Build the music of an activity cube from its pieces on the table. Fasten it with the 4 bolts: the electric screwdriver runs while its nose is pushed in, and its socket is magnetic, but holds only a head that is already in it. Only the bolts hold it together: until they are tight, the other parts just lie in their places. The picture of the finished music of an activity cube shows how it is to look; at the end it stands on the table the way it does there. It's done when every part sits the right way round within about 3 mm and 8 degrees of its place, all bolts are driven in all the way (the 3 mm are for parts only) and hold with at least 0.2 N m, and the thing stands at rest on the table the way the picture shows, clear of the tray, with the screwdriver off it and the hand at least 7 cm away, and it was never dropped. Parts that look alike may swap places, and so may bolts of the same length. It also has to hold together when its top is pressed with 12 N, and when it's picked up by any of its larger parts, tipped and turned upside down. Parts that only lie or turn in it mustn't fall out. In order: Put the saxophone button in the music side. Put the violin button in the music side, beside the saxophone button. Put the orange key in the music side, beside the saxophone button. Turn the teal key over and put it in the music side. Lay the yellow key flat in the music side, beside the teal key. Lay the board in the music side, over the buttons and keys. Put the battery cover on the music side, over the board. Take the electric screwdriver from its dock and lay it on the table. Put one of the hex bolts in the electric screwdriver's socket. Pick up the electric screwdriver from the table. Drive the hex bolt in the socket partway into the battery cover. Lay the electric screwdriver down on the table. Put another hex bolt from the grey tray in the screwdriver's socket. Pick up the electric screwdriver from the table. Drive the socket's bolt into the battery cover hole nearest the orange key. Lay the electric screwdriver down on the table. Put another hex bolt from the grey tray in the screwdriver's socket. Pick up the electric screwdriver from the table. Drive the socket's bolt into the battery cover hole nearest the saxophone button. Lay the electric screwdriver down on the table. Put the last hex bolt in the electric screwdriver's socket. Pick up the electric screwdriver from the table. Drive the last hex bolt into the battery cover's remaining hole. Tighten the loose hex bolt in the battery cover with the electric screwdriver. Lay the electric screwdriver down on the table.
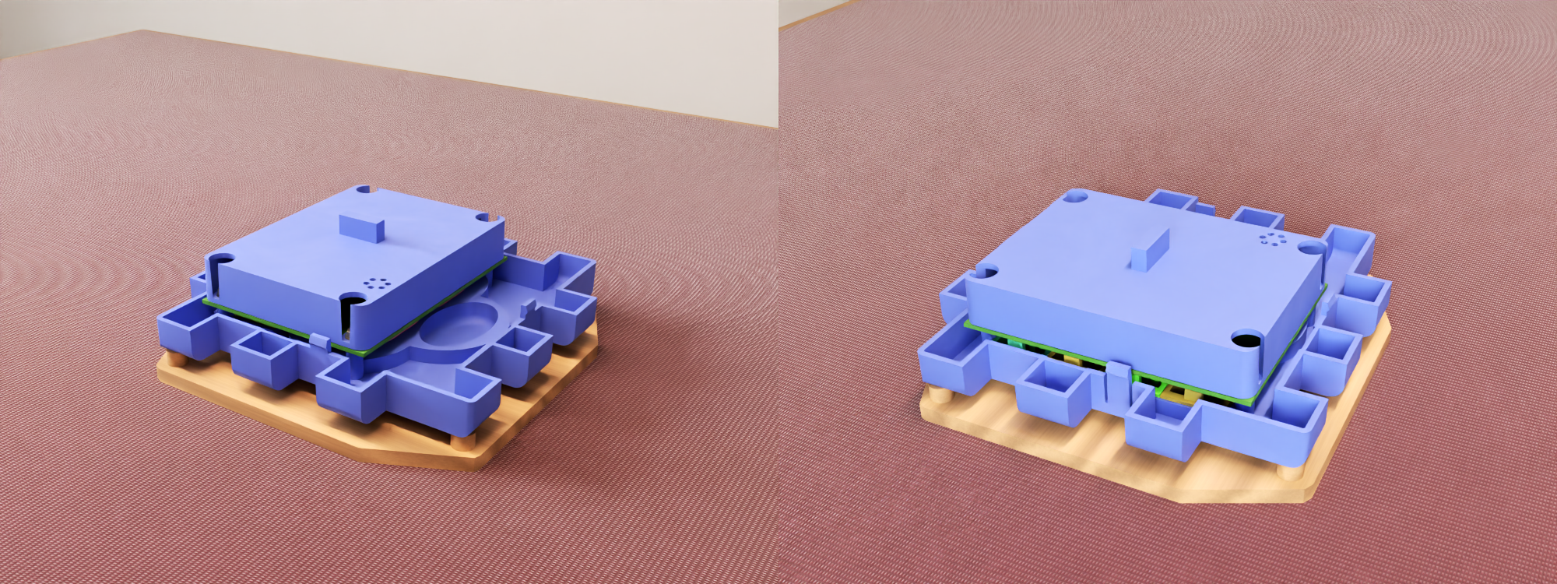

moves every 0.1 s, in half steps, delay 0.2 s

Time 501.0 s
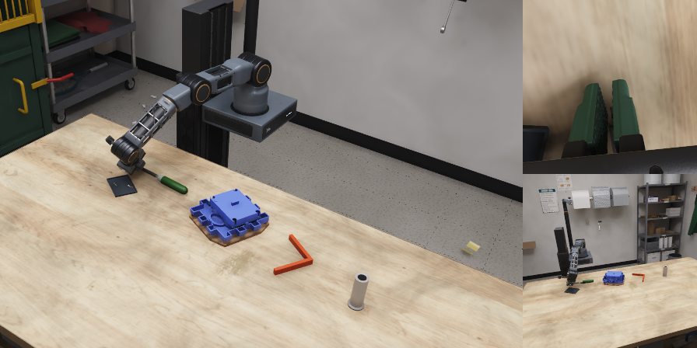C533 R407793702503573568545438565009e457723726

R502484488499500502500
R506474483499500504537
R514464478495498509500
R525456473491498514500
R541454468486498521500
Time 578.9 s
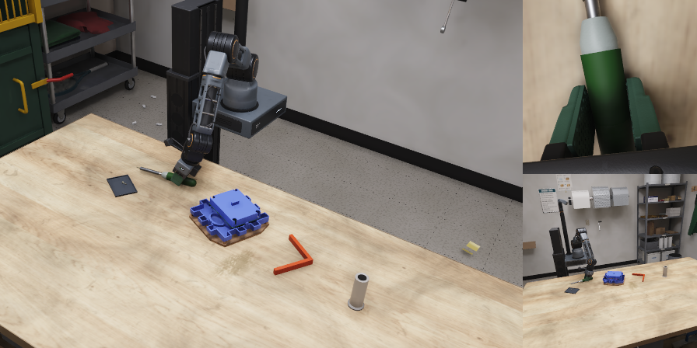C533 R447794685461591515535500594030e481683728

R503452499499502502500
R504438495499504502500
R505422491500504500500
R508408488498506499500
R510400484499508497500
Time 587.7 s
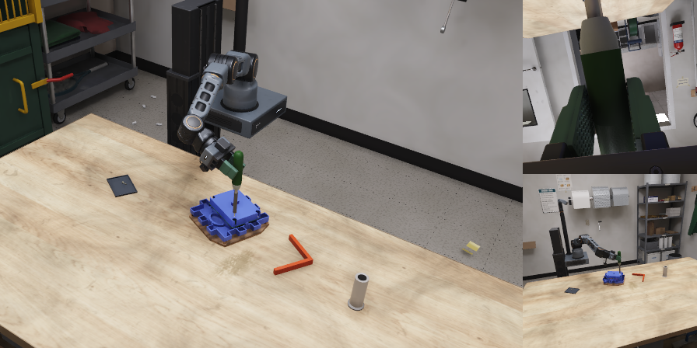C533 R502737615577542453552500586030e482699720

R500508500
R499506502
R499508502
R500508500
R500508500
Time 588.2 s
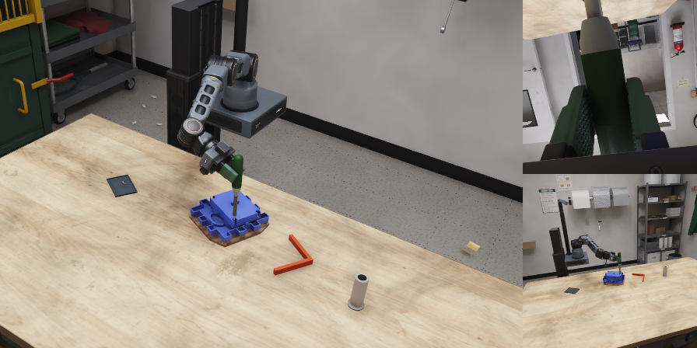C533 R502739615578542453552500586030e482701719

R502508501
R502508501
R500508500
R500506500
R499508502
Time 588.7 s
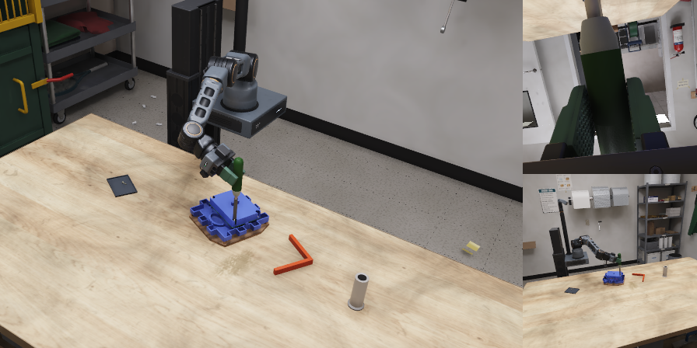C533 R502742615578542453552500586030e482702719

R499508502
R500508500
R500508500
R500508500
R498508499
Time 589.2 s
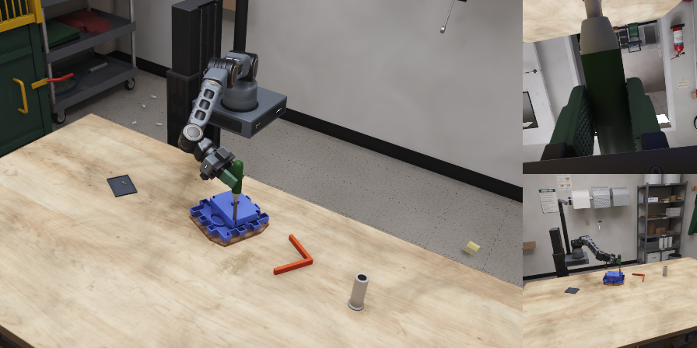C533 R502744615578542453552500586030e482703719

R497506501
R499506502
R500504500
R500504500
R500498500
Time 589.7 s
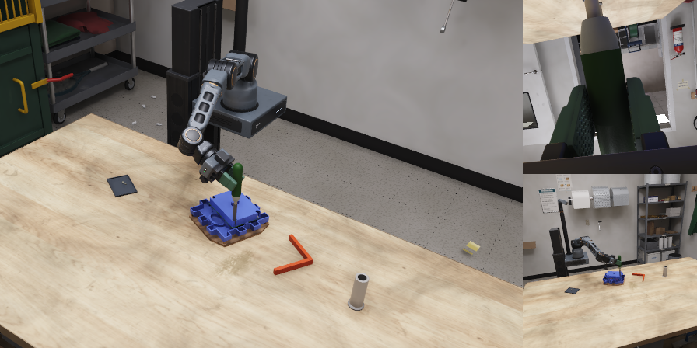C533 R502747615578542453552500586030e481704718

hold
hold
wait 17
R499500502
hold
R500502500
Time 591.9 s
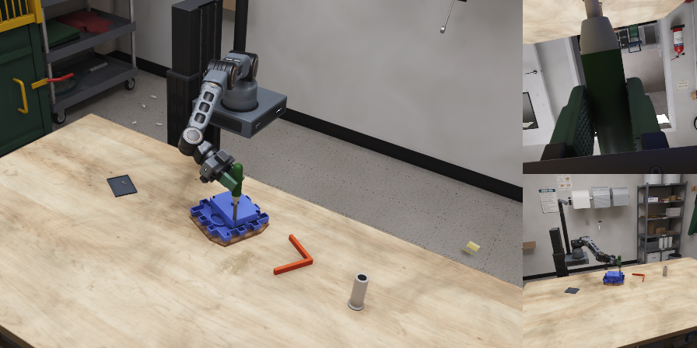C533 R502747615578542453552500586030e481704718

R500504500
R500506500
R500508500
R500510500
R500512500
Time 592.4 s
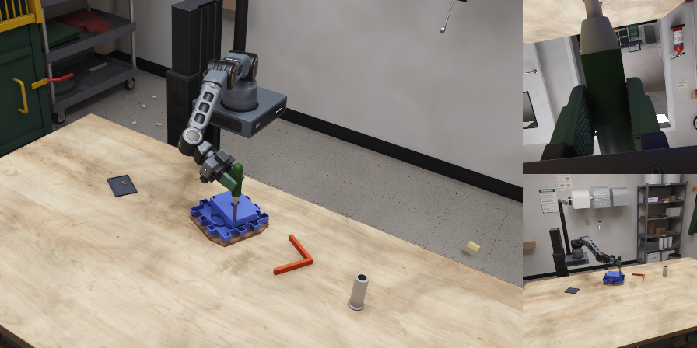C533 R502747615578542453552500586030e481704718

hold
R501510498
hold
hold
hold
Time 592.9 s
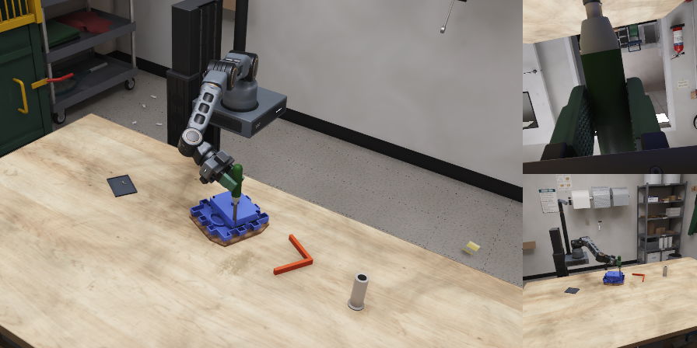C533 R502748615578542453552500586030e481705718

R500510500
hold
hold
hold
hold
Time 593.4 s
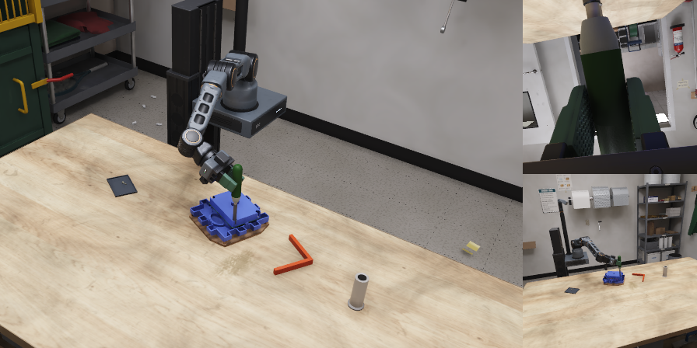C533 R502748615578542453552500586030e481705718

R502510501
hold
hold
R501510498
hold
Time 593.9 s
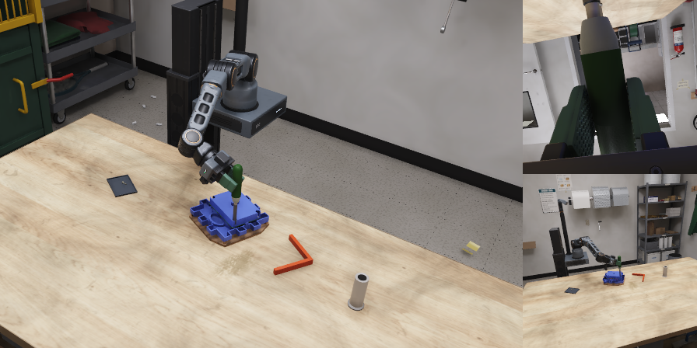C533 R502748615578542453552500586030e481704718

R500510500
hold
hold
R501510498
hold
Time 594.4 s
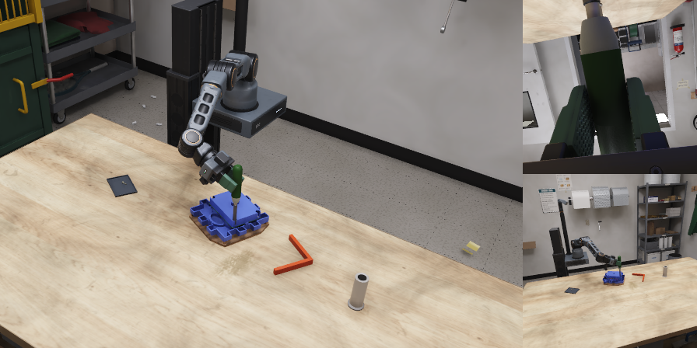C533 R502748615578542453552500586030e481705718

hold
R500510500
hold
hold
R501510498
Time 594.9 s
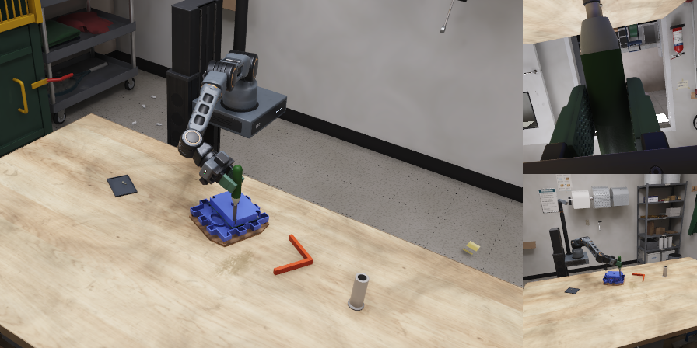C533 R502749615578542453552500586030e481705718

hold
hold
R500510500
hold
hold
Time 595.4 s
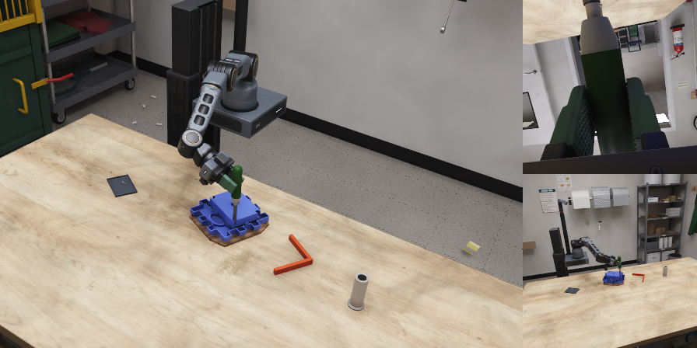C533 R502749615578542453552500586030e481705718

hold
hold
hold
R501510498
hold
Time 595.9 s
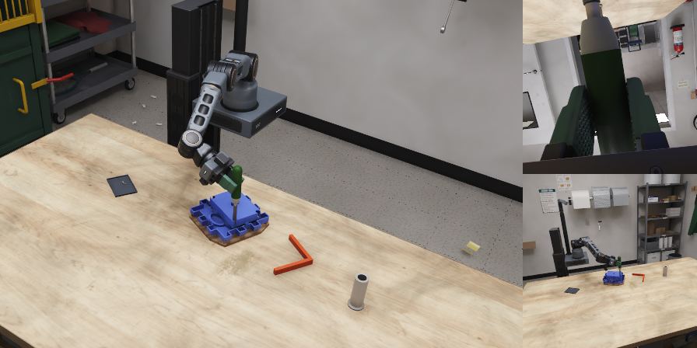C533 R502749615578542453552500586030e481705718

hold
R502510501
hold
hold
hold
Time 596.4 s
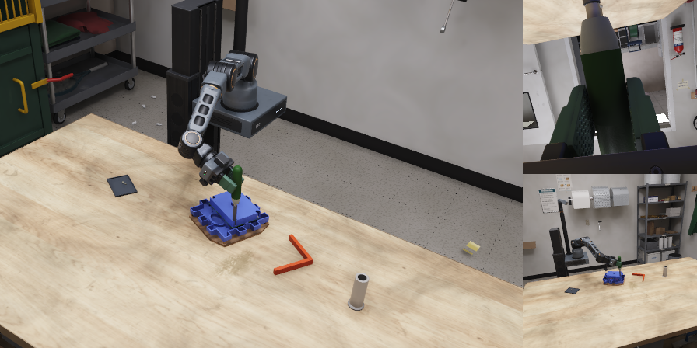C533 R502749615578542453552500586030e481705718

hold
hold
hold
hold
hold
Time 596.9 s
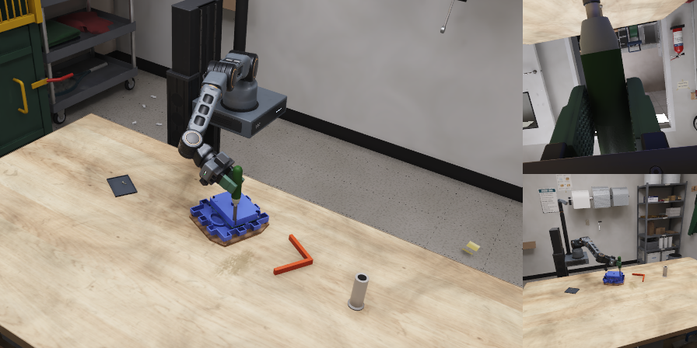C533 R502749615578542453552500586030e481705718

hold
hold
hold
hold
hold
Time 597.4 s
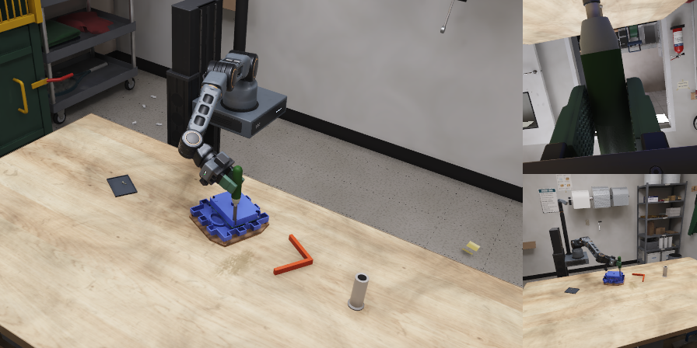C533 R502749615578542453552500586030e481705718

R500506500502498501500
R500502500
R500500500502496501500
R500498500
R500500500
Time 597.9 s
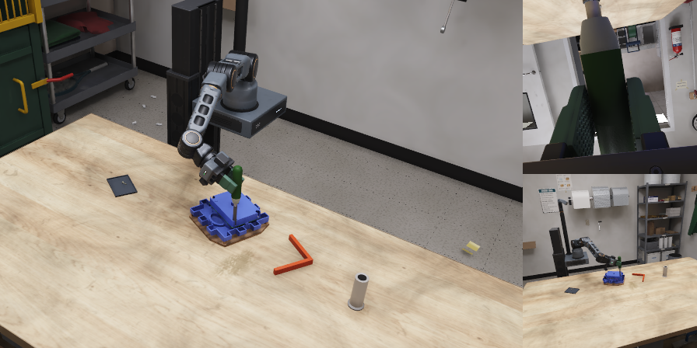C533 R502749615578542454551500586030e481706718

R499496502
R499494502
R499492502
R499490502
R499490502
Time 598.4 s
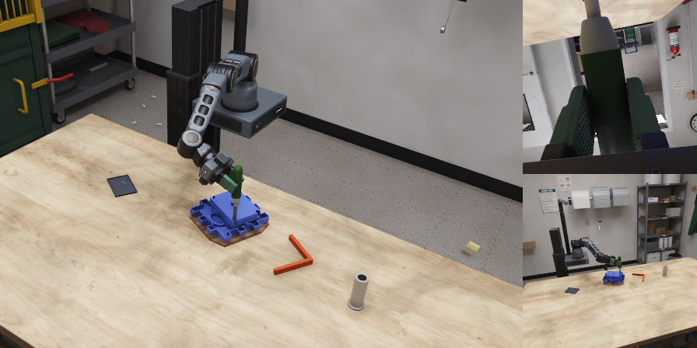C533 R502749615579542455550499587030e481707718

R499494502
R500496500
hold
hold
hold
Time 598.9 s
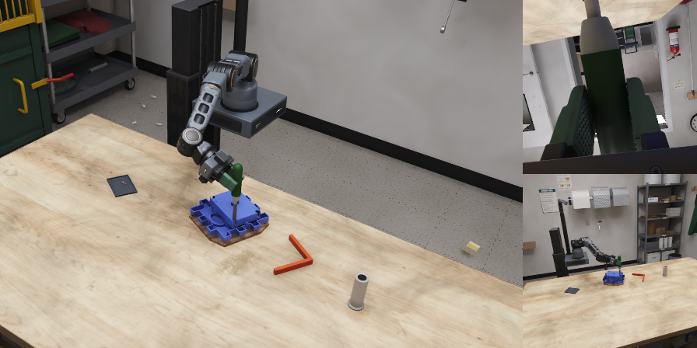C533 R502747615579543455550499587030e481706718

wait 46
R500494500
R500488500
R501478503
R501470503
R493464508504500506500
R483462517511500510500
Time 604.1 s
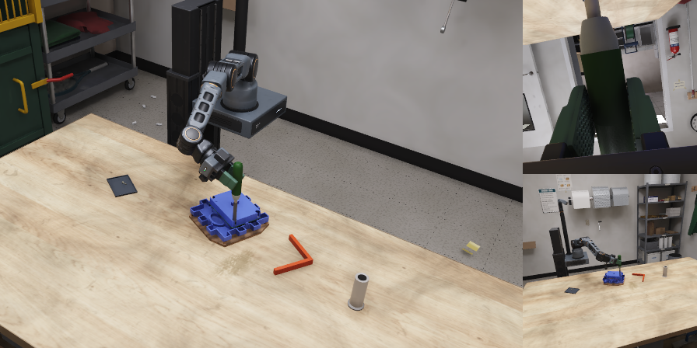C533 R502745615579542455550499587030e481705718

R468466535519500519500
R454476552528502529500
R442486567533500537500
R432494578535498544500
R426500582535498546500
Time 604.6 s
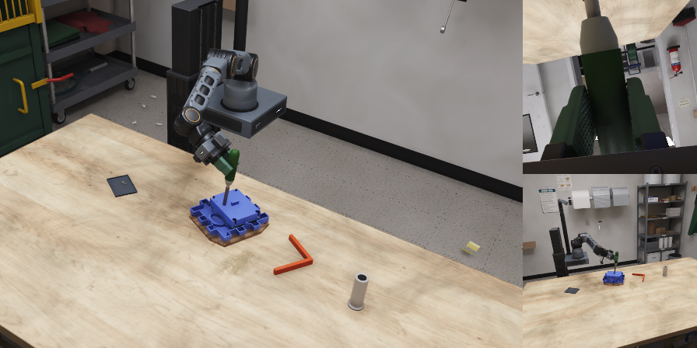C533 R497737620573555460550496586030e481694722

R426502584534498548500
R423502585535498551500
R421502585534498553500
R422502583533498552500
R421500585530498553500
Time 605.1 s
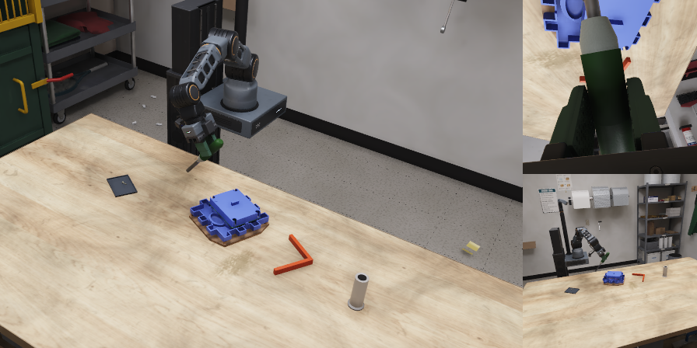C533 R476737643538591487553490584030e481679731

R422502583528500552500
R428508576525500549500
R439528563521500543500
R452548551517500536500
R466570537512498526500
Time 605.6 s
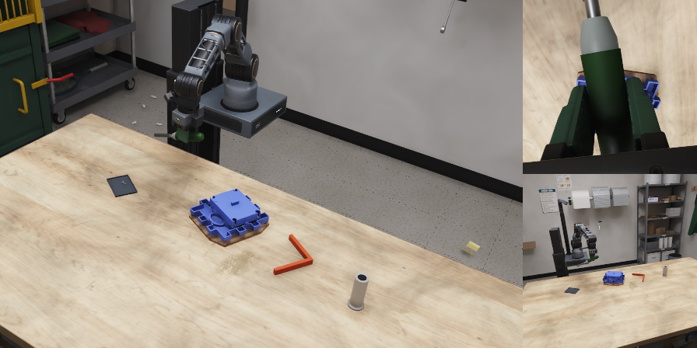C533 R456738665492599512557494582030e483670739

R479588524507498517500
R486596516504498512500
R486598514503496510500
R486598514504494508500
R488596515502494507500
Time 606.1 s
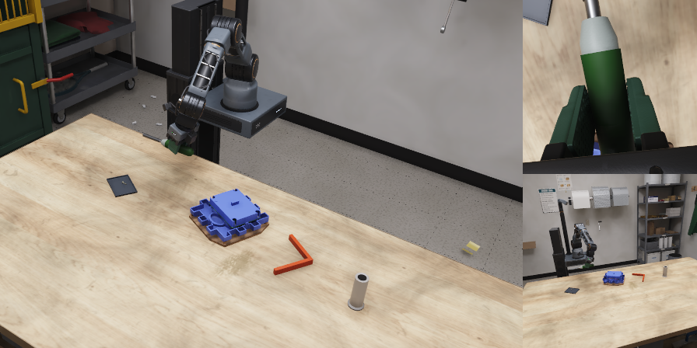C533 R448755674472594521557499582030e483672737

R488592515501496504500
R489588513501496503500
R490574509501496503500
R496560505501496503500
R499540502
